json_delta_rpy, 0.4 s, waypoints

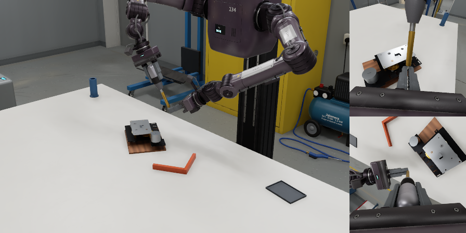R 472 -69 262, -18 40 -90, 34 -83 -44, 34. L 442 -4 135, 36 -78 -51, -91 -42 1, 2. Base. Camera 1534 1290 842, -60 -70 -40, -76 65 -1

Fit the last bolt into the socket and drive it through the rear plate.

{"right": {"position": {"x": -0.8, "y": 0.6, "z": -0.1}, "rotation": {"roll": -4.6, "pitch": 7.9, "yaw": -18.5}, "grip": 0.00}, "left": {"position": {"x": -0.2, "y": 0.6, "z": 2.1}, "rotation": {"roll": 3.0, "pitch": 1.3, "yaw": -0.2}, "grip": 0.00}, "base": {"forward": 0.0, "left": -0.1, "turn_left": 0.0}}
